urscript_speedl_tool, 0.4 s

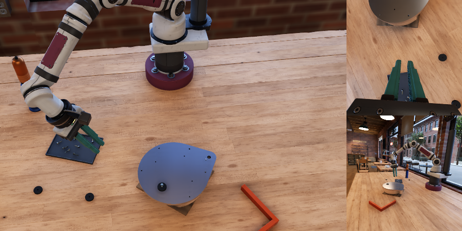R -206 855 605, 42 91 4, -45 24 -86, 14. Camera 954, 0 77 64, 100 0 0

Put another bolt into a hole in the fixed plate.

speedl(in_tool([-0.196, -0.006, 0.049, -0.42, -0.91, -0.06]), a=5)
rq_move(210)
